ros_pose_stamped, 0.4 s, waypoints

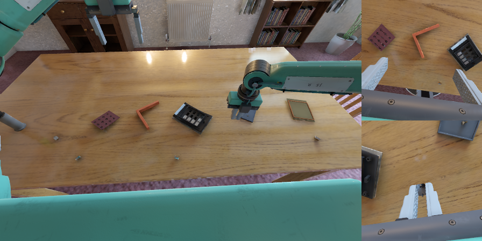R 476 -260 101, 0 -1 -100, -16 -99 1, 14. L 614 161 363, 0 0 -100, 0 -100 0, 110. Base. Head -3 54. Camera 128 -5 574, 58 -3 -81, -5 -100 0
right_pose: {position: {x: 0.4764, y: -0.2599, z: 0.1009}, orientation: {x: 0.997, y: -0.082, z: -0.001, w: 0.006}}
right_gripper: {position: 0.0138}
left_pose: {position: {x: 0.6138, y: 0.1607, z: 0.3633}, orientation: {x: -1.000, y: 0.000, z: 0.000, w: 0.000}}
left_gripper: {position: 0.1100}
base: {forward: 0.0000, left: 0.0000, turn_left: 0.000}
head: {pan: -0.054, tilt: 0.944}

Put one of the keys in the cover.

right_pose: {position: {x: 0.5384, y: -0.1088, z: 0.0852}, orientation: {x: 0.963, y: -0.268, z: 0.000, w: 0.001}}
right_gripper: {position: 0.0098}
left_pose: {position: {x: 0.6137, y: 0.1613, z: 0.3629}, orientation: {x: -1.000, y: 0.000, z: 0.000, w: 0.000}}
